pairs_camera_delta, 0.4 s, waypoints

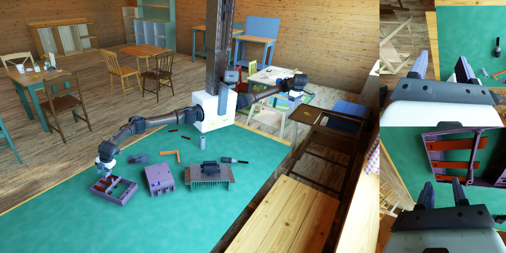R -483 257 1276, -30 80 52, 89 43 -14, 40. L 700 -151 1531, 0 85 53, -79 33 -53, 60. Base. Camera 1024, 0 -85 -53

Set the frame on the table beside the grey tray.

R: position x=+42 y=+18 z=-9 rotation rx=-1.6 ry=+12.0 rz=-12.5 | base forward=+0 left=+0 turn_left=+0.0
